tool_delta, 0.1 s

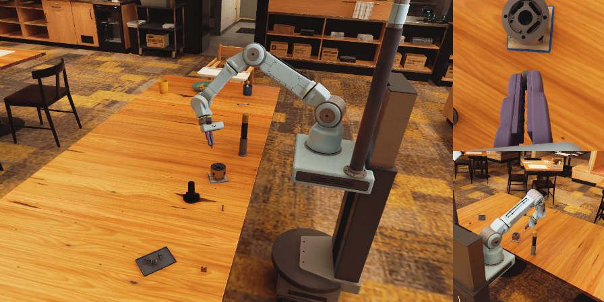R -42 741 1380, 27 79 -55, -90 0 -44, 4. Base. Camera 881, 2 49 87, 100 -4 0

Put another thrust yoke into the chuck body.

R520509521511509488496 B500500500
